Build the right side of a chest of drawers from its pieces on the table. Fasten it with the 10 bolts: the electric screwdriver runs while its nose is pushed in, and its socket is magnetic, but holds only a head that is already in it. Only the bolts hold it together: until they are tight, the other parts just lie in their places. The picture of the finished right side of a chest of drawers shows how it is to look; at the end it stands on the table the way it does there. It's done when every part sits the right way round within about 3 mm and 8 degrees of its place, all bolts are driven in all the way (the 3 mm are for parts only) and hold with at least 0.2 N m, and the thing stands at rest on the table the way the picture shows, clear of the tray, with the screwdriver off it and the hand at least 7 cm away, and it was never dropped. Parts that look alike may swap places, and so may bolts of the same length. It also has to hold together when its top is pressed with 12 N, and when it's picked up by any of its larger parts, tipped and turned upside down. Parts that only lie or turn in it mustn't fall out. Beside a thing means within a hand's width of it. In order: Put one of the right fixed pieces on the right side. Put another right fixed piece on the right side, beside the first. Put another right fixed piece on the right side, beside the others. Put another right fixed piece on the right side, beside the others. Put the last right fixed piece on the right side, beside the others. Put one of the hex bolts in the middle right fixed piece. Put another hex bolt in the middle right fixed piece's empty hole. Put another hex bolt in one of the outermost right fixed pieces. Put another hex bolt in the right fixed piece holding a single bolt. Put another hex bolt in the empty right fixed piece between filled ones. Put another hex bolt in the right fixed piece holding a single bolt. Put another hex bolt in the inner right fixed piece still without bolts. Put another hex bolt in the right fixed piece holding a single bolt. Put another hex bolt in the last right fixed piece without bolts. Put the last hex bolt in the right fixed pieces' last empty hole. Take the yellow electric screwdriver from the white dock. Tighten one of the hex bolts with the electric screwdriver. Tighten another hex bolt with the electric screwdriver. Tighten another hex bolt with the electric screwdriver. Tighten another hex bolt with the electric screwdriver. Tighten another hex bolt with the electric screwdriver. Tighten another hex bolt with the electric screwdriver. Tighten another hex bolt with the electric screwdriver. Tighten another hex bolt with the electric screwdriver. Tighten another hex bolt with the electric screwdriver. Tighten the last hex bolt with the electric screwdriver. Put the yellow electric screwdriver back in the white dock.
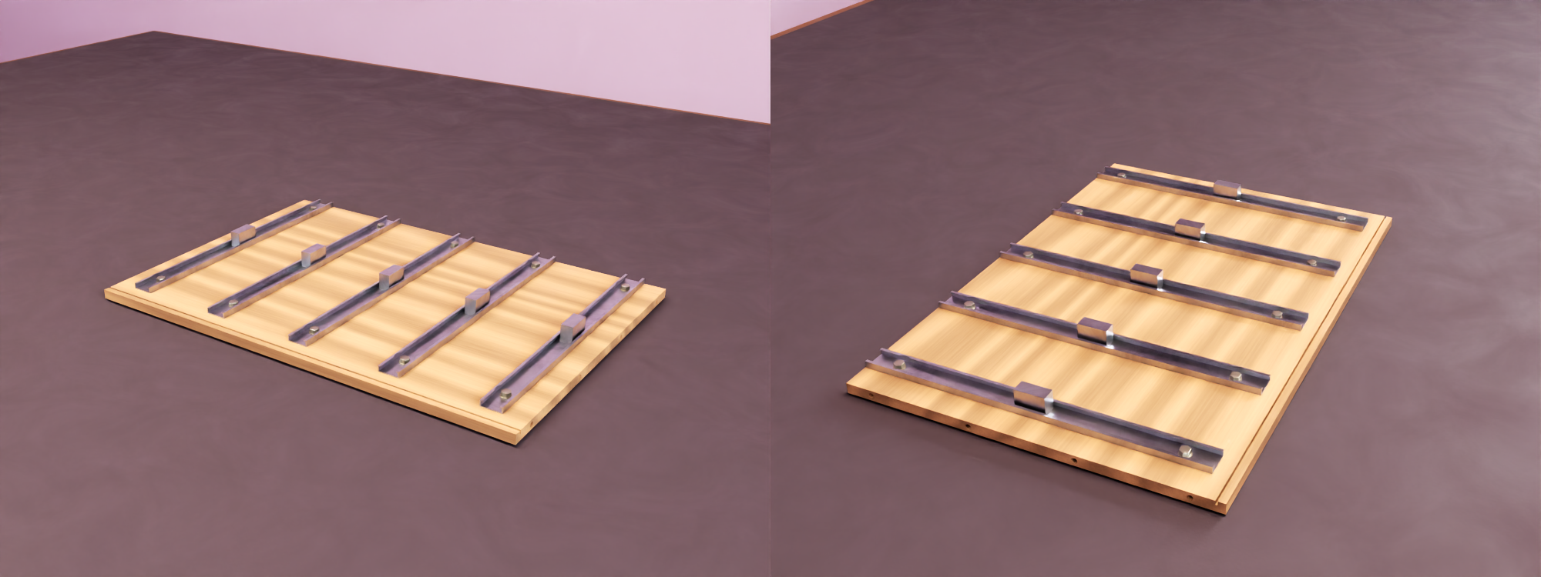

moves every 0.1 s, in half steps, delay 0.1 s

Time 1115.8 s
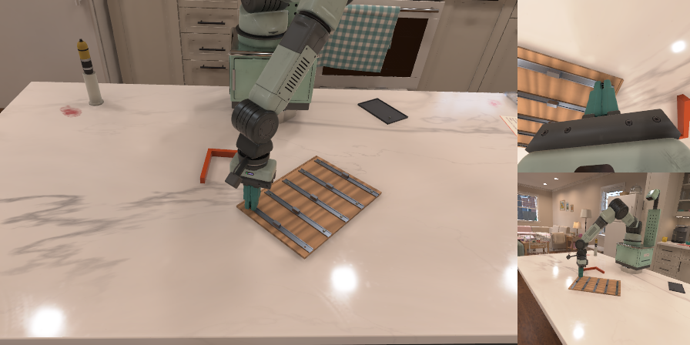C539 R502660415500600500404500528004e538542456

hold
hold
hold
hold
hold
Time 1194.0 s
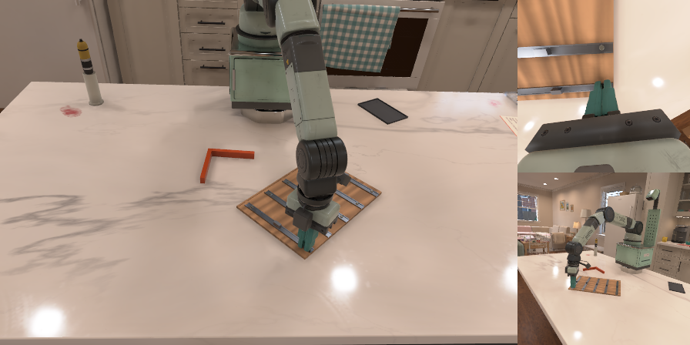C539 R531661385501600500573499432004e516552448

R498502500500606500500
R500502500500604500500
R500502500500606500500e522504502
R500504500502604500500
R500504500502608500500
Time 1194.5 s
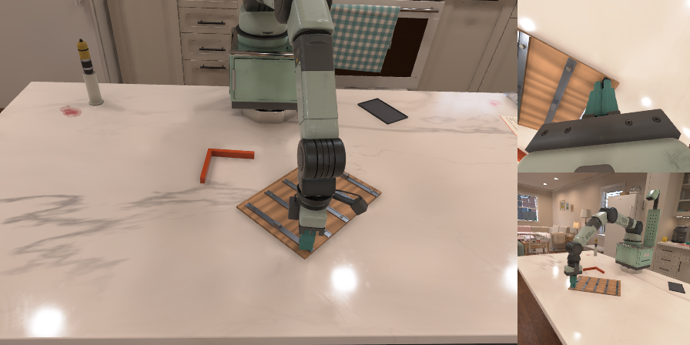C539 R531661385501600500482500402004e523551449

R500504502500606502500
R500504502500606502500
R500504502500606500500
R502504500500598500500
R502504500500560500500
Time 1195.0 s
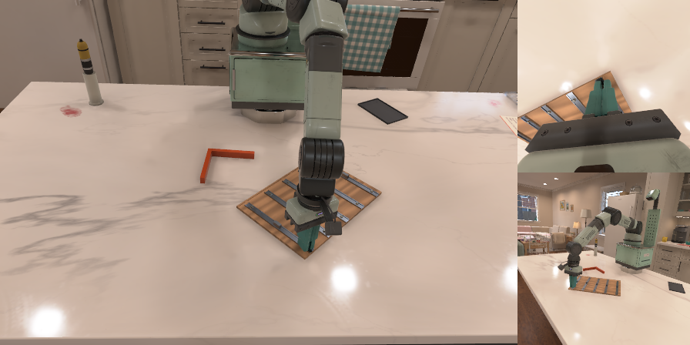C539 R531661385500600500407500462004e530553450

R500504500500520500500
hold
hold
R500504502
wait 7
R500502502
hold
R500500500
R502498500
hold
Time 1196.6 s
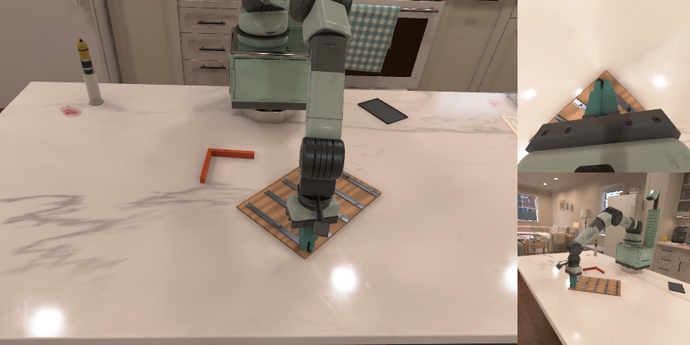C539 R531661385500600500402500479004e532553451

R500496500
hold
hold
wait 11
R500498500
hold
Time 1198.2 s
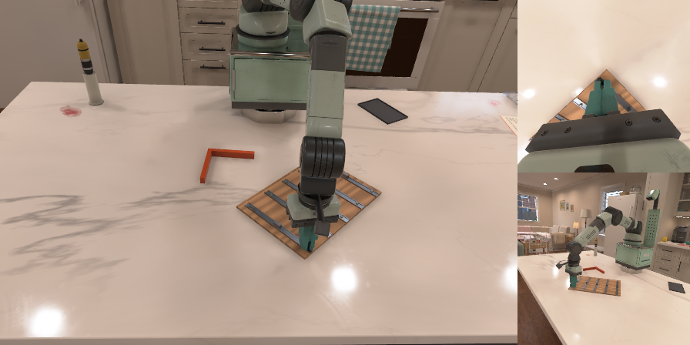C539 R532660385500600500402500479004e532553451

R498496500
hold
hold
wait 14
R500498500
R500494500
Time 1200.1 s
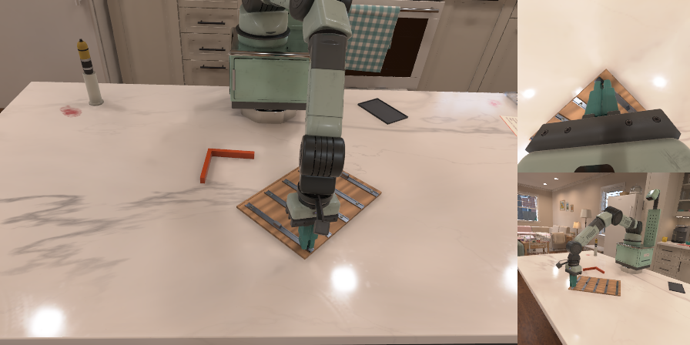C539 R531660385500600500402500479004e532552451

R502490502
R503484505500496500500
R512480519500486500500
R523478535500476500500
R534476554500464500500
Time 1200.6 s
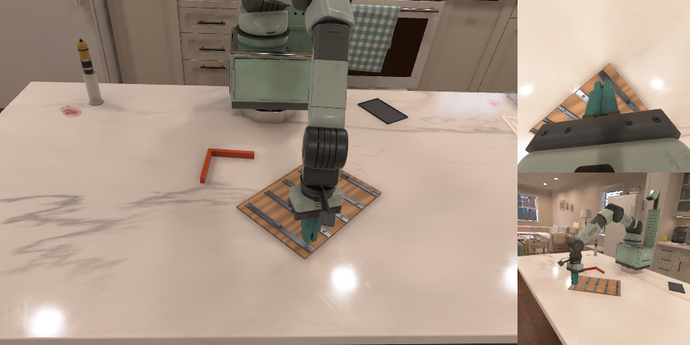C539 R533656388500600499404500472004e533548452

R545480570502454500500e517436528
R552484582502446502500
R556488587502444500500
R555490589500442500500
R556492587500442500500
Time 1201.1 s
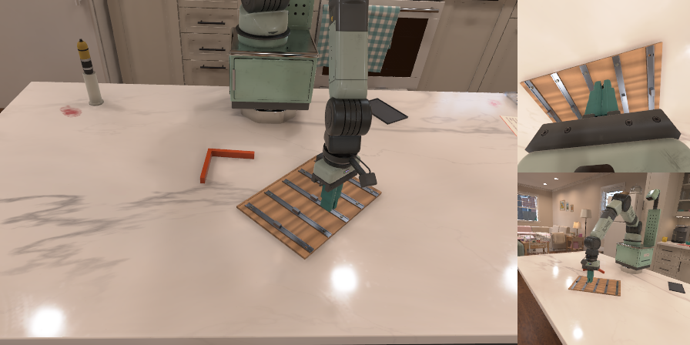C539 R547651409500600500427500431004e539532460

R556492585502442500500
R555490589502442500500
R553492589500442500500
R555496589500442500500
R553498591502444500500
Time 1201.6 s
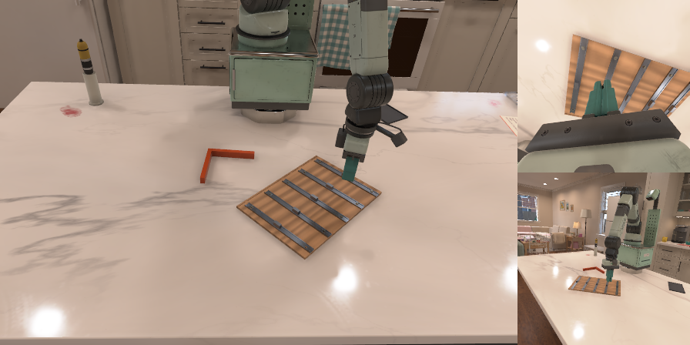C539 R562649433500600499475499403004e545520470

R548496594502442500500
R546498595502442500500
R544502595500444500500
R545504597500442500500
R545500597500440500500e530488541
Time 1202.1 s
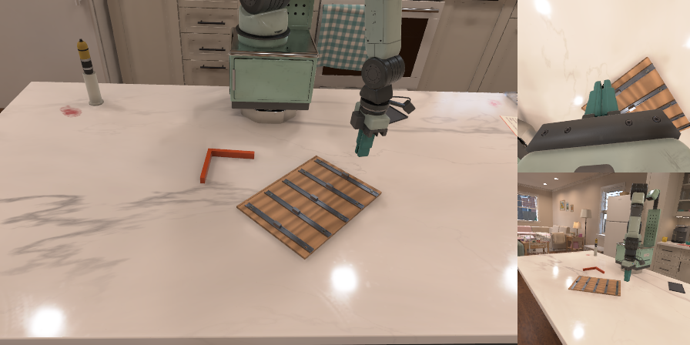C539 R575649458500600499528499404004e554515481

R546500595502440500500
R547502587502444498500
R549504590500442498500
R543506590500440500500
R541506596500440500500
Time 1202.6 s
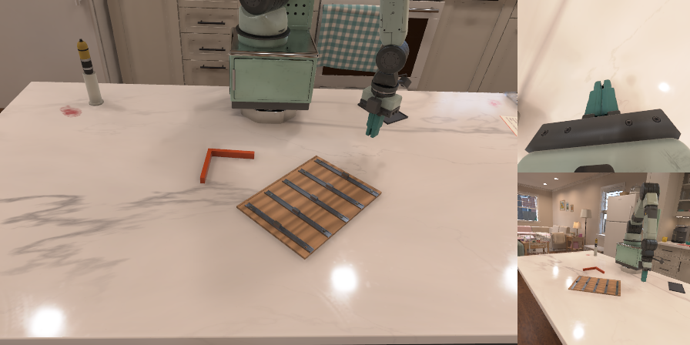C539 R587649481501600500571499430004e564513493

R541506596500442500500
R542506601500440500500
R542506601500440500500
R543506599500440500500
R545506597502440500500
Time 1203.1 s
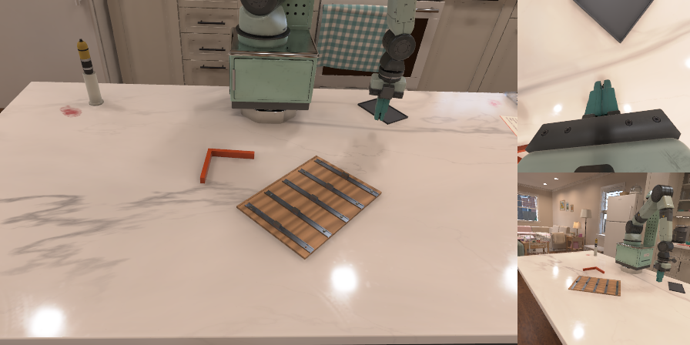C539 R600651510501600500599499486004e575514511

R542508592502442500500
R538512592500440500500
R532518584500446498500
R529522577500452498500
R521522555500464500500e519526526
